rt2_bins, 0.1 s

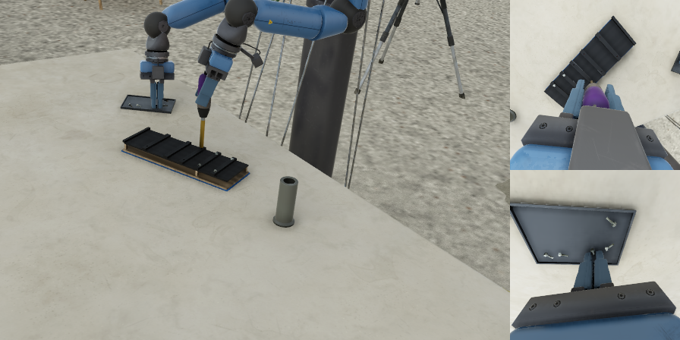R 384 -167 19, 10 20 -97, -90 43 -1, 7. L 440 146 170, 30 -17 -94, -54 -84 -1, 38. Base. Camera 1222 1280 735, -57 -67 -48, -79 61 9

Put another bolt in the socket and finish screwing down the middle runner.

0 128 128 128 128 128 128 232 128 128 128 128 128 128 180 128 128 128
